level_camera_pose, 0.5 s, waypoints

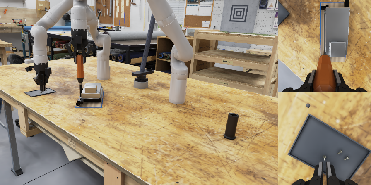R -543 401 1262, -1 100 0, 21 0 98, 6. L -290 204 1141, -1 100 0, 99 1 11, 32. Camera 1203, 1 31 95, 100 -5 0
R364600566499600500521500598006 L427551535499600500599501511032

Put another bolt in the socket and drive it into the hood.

R365602565500600499520501598008 L428552535499600500599501511000
